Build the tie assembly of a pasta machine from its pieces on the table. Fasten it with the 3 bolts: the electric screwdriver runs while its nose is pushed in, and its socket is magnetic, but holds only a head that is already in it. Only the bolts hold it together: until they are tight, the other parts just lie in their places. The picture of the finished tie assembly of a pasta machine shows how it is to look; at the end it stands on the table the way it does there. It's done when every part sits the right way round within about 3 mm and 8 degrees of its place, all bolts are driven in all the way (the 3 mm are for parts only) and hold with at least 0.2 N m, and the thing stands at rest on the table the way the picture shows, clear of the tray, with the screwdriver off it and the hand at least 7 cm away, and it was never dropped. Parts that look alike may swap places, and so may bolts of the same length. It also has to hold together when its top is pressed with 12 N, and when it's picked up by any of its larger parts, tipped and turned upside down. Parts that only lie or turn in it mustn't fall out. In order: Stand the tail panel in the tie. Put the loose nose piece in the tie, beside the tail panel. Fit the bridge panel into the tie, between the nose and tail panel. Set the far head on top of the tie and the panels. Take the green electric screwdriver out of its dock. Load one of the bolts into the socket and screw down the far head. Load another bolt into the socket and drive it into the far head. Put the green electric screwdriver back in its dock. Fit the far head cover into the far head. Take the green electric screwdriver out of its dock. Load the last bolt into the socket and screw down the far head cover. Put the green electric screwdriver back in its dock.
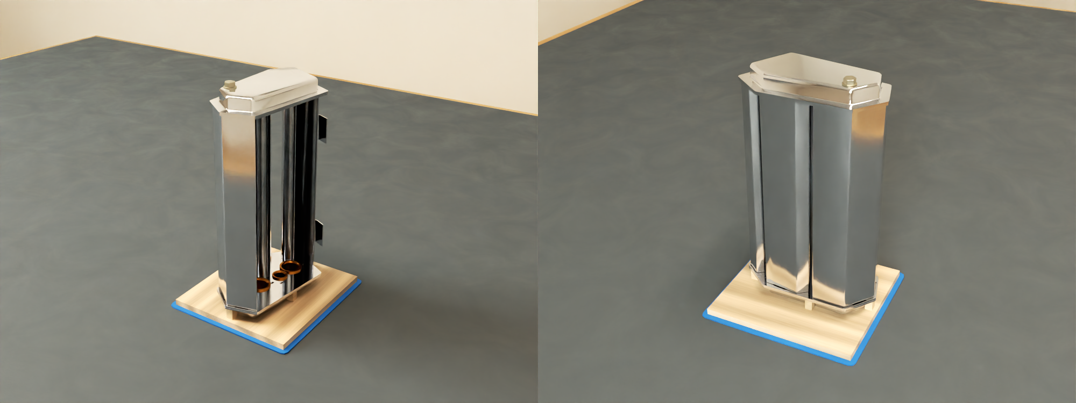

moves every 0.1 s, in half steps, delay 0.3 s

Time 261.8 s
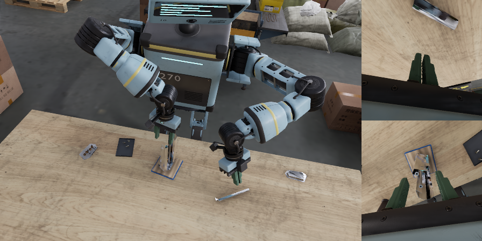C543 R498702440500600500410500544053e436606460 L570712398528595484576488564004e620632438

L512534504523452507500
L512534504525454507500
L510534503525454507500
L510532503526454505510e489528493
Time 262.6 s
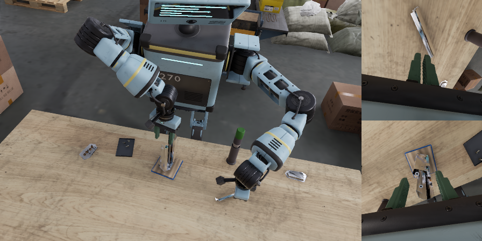C543 R498703440500600500410500544053e436606460 L575727400511593536518462591013e616646434

L506528501528460506500
L504524501526464505506
L504520501522470505500
L504516501516476502503
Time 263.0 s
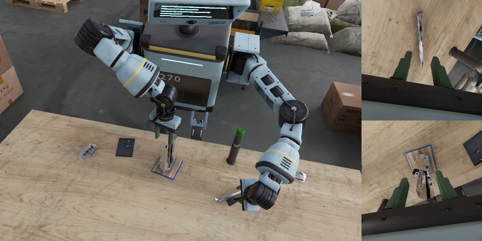C543 R498702440500600500410500544053e436606460 L577734401491583556490444582038e613655433

L504510501512482502500
L502508500508488501500e484510498
L500504500504494501500
L500502498502496500500
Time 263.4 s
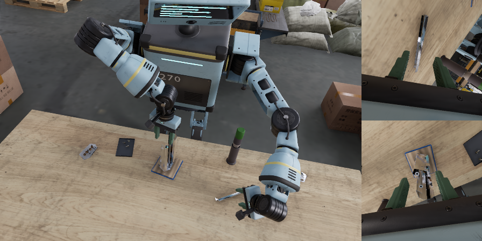C543 R498702440500600500410500544053e436606459 L578738401476573564475432569047e608664433

L500502500
hold
L500500500
hold
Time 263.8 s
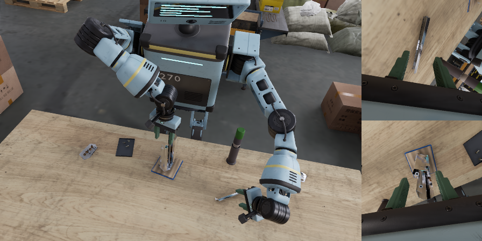C543 R498702440500600500410500544053e436606460 L578739401472571565472429565047e606665433

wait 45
L500502502500500500481
L495512511
L491526523500500500469
L488534529
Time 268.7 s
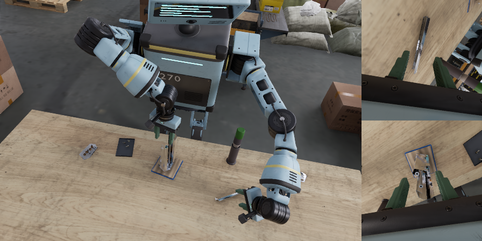C543 R498702440500600500410500544053e436606460 L578739401472571565472429565047e606665433

L488534529
L491526525
L492520519
L495514511
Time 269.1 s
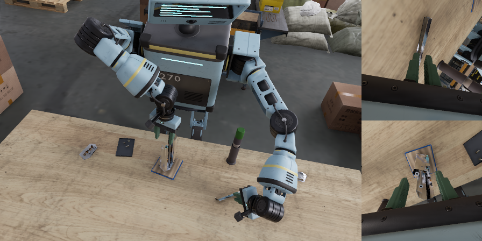C543 R498702440500600500410500544053e436606459 L576745406472571565472429565011e608667434

L497510508
L497506506
L497504506
L497504506
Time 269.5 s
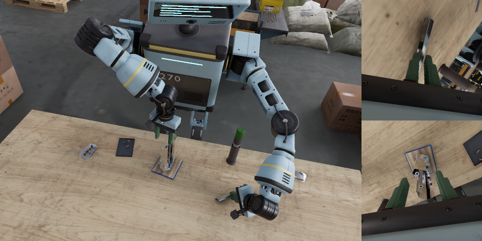C543 R498702440500600500410500544053e436606460 L574749409472571565472429565011e610669435

L499506504
L500504502
L498502502
hold
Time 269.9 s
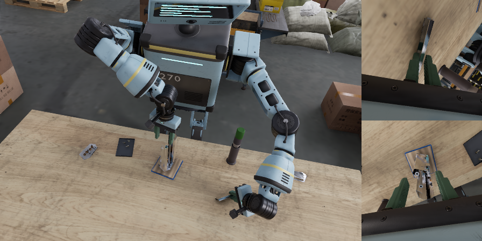C543 R498702440500600500410500544053e436606460 L574750411472571565472429565011e611669436

hold
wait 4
L500500500500500502489
hold
L500500500500500500500
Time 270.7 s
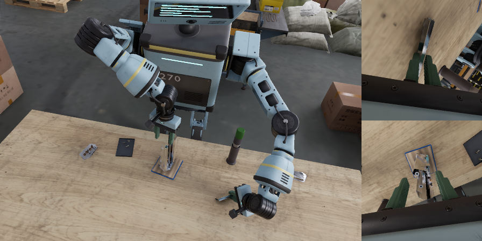C543 R498702440500600500410500544053e436606460 L573750411472571565472429565011e611669436

hold
L502504496
hold
hold
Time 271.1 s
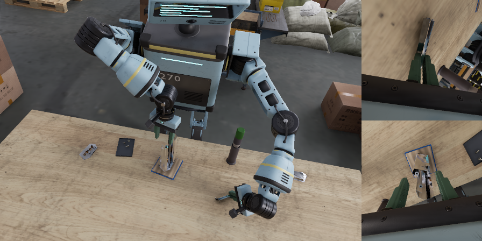C543 R498702440500600500410501544053e436606460 L573750412472570566473429564005e611670436

hold
hold
hold
hold
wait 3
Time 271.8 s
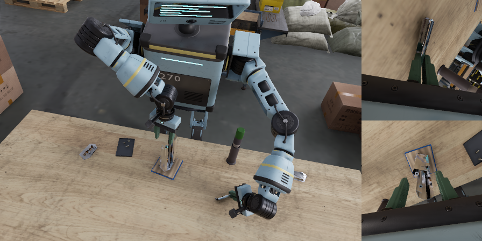C543 R498702440500600500410501544053e436606459 L573750411471569566473428564005e611670436

hold
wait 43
R505500495498502500500 L502500498
R509496489492506497500 L502492498
R516494486487510494500 L501482494496498498500
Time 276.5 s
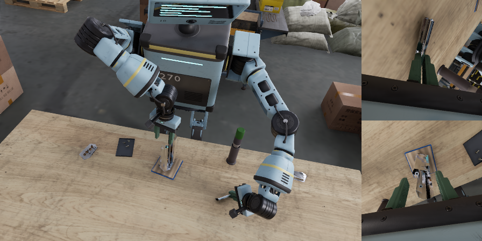C543 R498702440500600500410501544053e436606460 L573749411471570566473428564005e611670436

R518494482483512494500 L497474496498496500500
R521492480481514492500 L493468495500492500500e512478500
R523490479477518489500 L484468496502488500500
R523490477477522487500 L473466492505480505500
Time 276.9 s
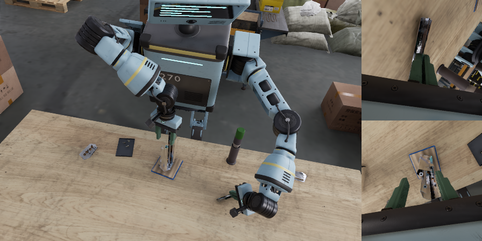C543 R500702438502600494412505548053e438604460 L573747411472571565472429565003e613668436

R523492479480522483500e505492505 L463464489507472507500
R521490480480522481500e496500501 L457462486507468507500
R518490482480522481500 L455464486509466507500
R518490484482522480500 L460464485511464509500
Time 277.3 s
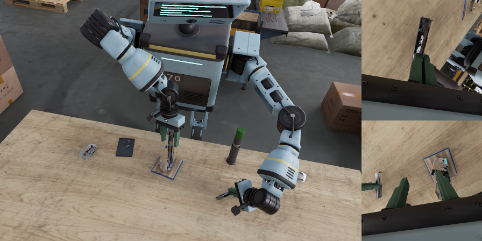C543 R505700433508597477420520557053e442599462 L570740410464569563467428561003e616664437

R520494486485524478500 L463468487513466510500
R518492484485524478500 L465468488513466510500
R516490484487524478500 L463470487515466510500e522516519
R514492486489524478500 L466470486515466510500
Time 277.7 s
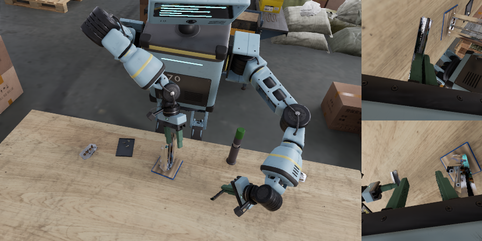C543 R509698429517591462435539565053e442599463 L560732407445563556457422546003e619663438

R512492485487524478500 L468470486515468510500e520522521
R514492486487524476503 L470470486515468510500e519526525
R514492488489524476500 L471472488517468512500e519530525
R514492488489524476492 L471472488517470512500e517530524
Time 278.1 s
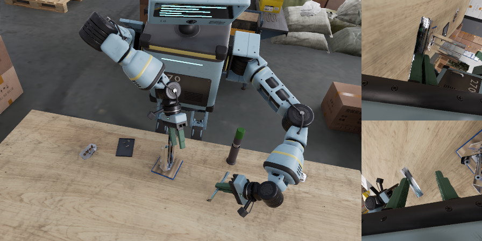C543 R513696426523583449455556570053e440602461 L552725404428553545453415525003e624665442

R512494487489524476500 L471474488519470512500e515530526
R512492485489524476494 L472472486519470512500e515530526
R510494487491524477500 L473474487517470510500e513530528
R509494489491522477495 L473474487517470512500e511532528
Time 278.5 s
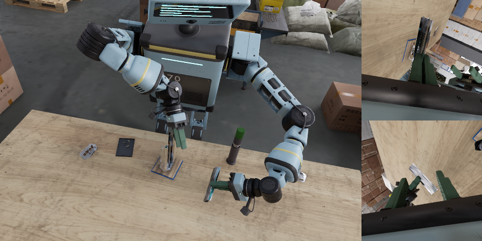C543 R516694423526573437480568570049e438610457 L545719401415542532457410503003e628671447

R511490489489522476500 L476472485518470514500e509528527
R509494491491524477495 L475478489520470515500e507530525
R509492489491522477500 L475472487518472514500e507530525
R507496491492518481500 L475474487518472514500e503534527
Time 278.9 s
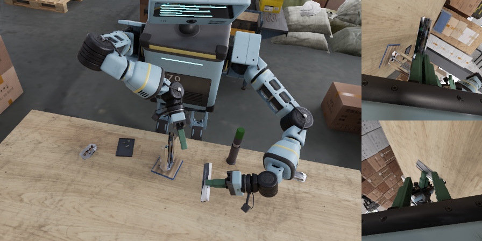C543 R519692420527563427505575566038e438617454 L539712398406530516467407482003e630678453

R505496493494514485500 L475476487518472516500
R505494495495512489496 L479476487516474514500e501520520
R502498496497508492500 L485482490515478510500
R502498498497506496500 L489486493511484509500e500516514
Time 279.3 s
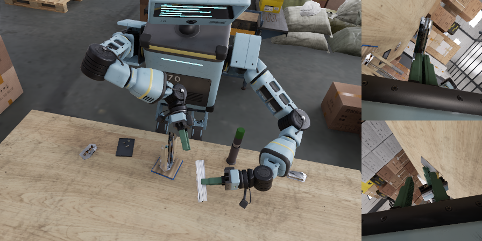C543 R520691418524554419528576559033e440625451 L534707395402519499483409462003e631685458

R500500498498502498500 L493492495507488507500
L494496497505492505500e497512508
R500500500
hold
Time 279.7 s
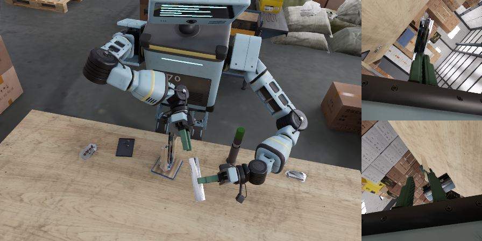C543 R521690417521550416537575554029e441628450 L530702393402511484498413451003e632688461

hold
hold
hold
hold
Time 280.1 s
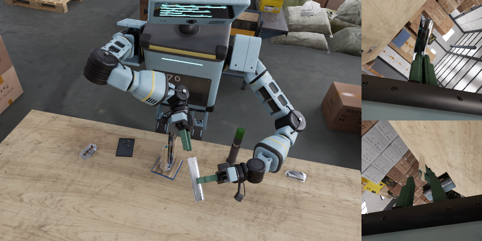C543 R521690417522550416538575554029e441628450 L529702392402510481502414449003e631690463

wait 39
R503504492
R506512483
R509518475
R512520467502500502500e515510496
R513522463 L500498500
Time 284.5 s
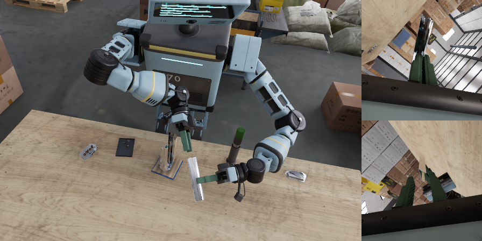C543 R522691416522550416538575554029e441628450 L529702392402510481502414449003e631690462

R511524461500500500500
R508520467
R505516474
R504512482
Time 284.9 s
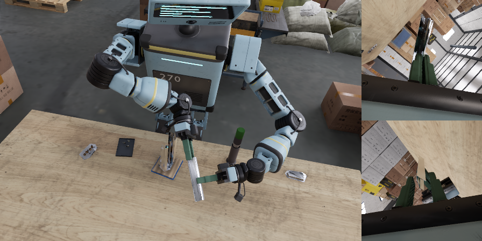C543 R524696409521551416537575555029e444631449 L529702392402510481502414449003e632690462

R504508488e508502499
R503504492
hold
R500502498
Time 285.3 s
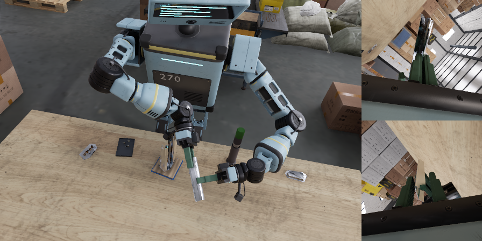C543 R526699403521550416537575555029e445635449 L529702392402510481502414449003e632690462

hold
hold
hold
hold
